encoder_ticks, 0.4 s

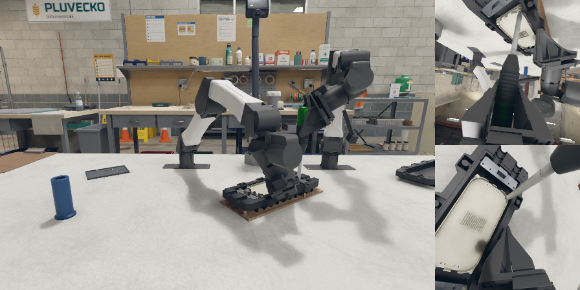R joints 31 51 59 65 53 42, 390 47 53, -24 55 -80, 23 83 51, 2. L joints 18 2 97 66 34 -74, 330 88 192, -11 -84 -54, 99 -16 4, 35. Camera 1019 -143 312, -97 -3 -22, -3 100 0
2404,2623,2717,2785,2657,2530,2,2253,2068,3150,2795,2433,1210,35

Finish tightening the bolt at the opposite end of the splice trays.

2404,2623,2717,2785,2657,2530,2,2253,2081,3150,2795,2433,1210,25
